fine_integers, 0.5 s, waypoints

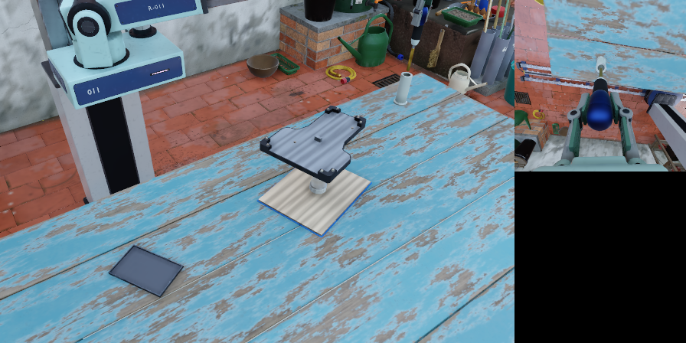R 445 920 310, -4 1 -100, 19 -98 -2, 34. Base. Camera 1347 -303 878, -64 42 -65, 55 83 0
44494,91987,31033,-31154,-2981,684,3360,0,0,0

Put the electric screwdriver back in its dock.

44440,92143,24919,-31152,-2980,681,14,0,0,0
